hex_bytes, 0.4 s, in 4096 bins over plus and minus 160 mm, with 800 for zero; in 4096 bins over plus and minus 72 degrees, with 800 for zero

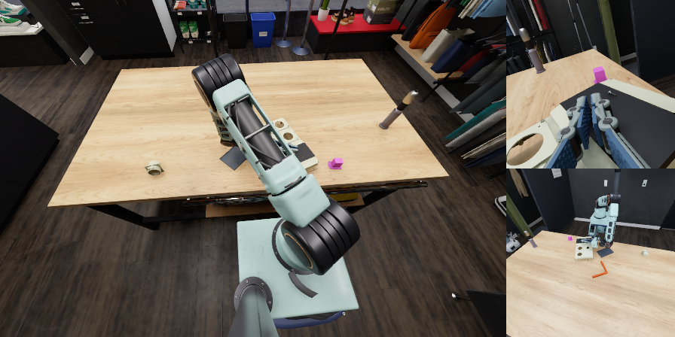R 173 598 445, 98 19 -8, -8 0 -100, 5. Base. Camera 1428, 0 87 50, 100 0 0

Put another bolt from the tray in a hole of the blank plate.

82D7F97F78007FA800FFF800800800
